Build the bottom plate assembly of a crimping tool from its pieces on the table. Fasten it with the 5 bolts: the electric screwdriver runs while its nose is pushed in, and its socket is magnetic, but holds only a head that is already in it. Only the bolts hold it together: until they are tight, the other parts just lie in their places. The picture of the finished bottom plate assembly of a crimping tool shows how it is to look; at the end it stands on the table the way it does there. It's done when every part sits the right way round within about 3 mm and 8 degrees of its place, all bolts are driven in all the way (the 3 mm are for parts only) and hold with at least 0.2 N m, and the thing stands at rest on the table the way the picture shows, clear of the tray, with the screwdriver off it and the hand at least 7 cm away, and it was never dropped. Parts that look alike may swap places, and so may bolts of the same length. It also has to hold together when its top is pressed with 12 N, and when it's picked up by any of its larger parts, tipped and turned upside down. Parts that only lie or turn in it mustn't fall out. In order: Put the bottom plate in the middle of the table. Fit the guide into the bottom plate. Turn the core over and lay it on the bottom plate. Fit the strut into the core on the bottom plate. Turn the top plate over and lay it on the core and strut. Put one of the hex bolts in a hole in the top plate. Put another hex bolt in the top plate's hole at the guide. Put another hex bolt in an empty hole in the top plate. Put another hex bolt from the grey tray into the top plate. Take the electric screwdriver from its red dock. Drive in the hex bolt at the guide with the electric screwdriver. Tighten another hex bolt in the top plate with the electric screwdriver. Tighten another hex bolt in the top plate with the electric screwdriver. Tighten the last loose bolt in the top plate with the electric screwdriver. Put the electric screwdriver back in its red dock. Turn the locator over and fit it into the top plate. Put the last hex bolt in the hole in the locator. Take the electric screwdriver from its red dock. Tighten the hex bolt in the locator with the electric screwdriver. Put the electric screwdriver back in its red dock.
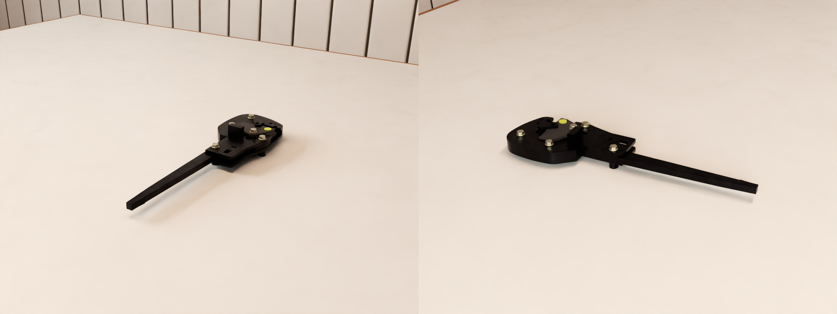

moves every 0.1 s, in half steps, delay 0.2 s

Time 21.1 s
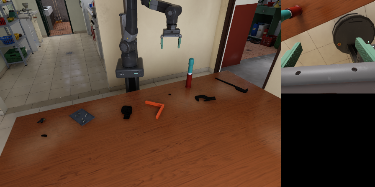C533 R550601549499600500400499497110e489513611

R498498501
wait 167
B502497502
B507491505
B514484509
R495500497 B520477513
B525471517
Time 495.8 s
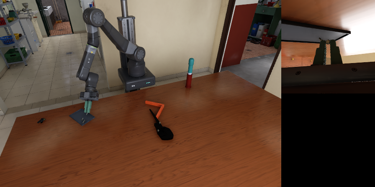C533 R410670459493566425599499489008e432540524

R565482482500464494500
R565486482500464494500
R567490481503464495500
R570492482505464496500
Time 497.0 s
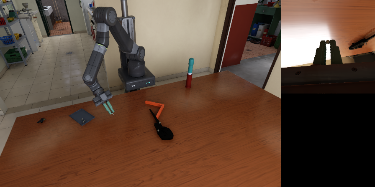C533 R453663446552572454576484563008e452539510

R561496487516470506500
R563496486517470510500
R560498485516470512500
R560496485516472514500
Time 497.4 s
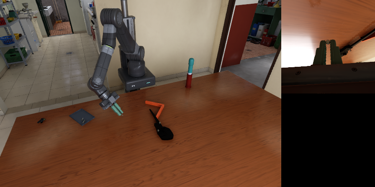C533 R467663443558578478560478577008e462541504

R560496483517474516500
R558498484516474518500
R556500486514476521500
R556498486513478523500
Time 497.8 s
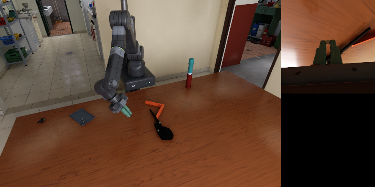C533 R478663440553585498546473585008e474543498

R554498485513478525500
R555498482512480528500
R557496480508482529500
R555496480507482531500
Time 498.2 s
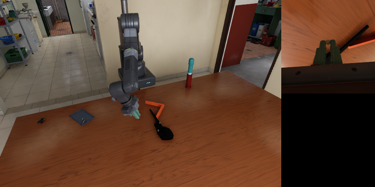C533 R492662436533592519534470589008e487547494

R553496481505484532500
R553498481501486533500
R551498481499486534500
R552498479497486534500
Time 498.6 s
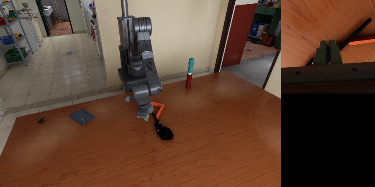C533 R503662431511596527529471591008e502552491

R552500477495488533500
R552500477491490534500
R550498478488492532500
R550500478486492533500
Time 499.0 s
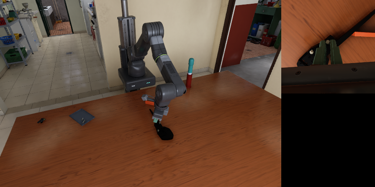C533 R516662426480595525525480595008e517559490

R547504476486492533500
R545508477487492529500
R539512483488494524500
R523516492492496515500
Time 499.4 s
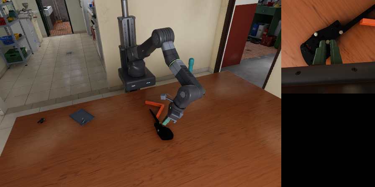C533 R527662420455588514522496597008e530568490

R506520498
R498514501
hold
hold
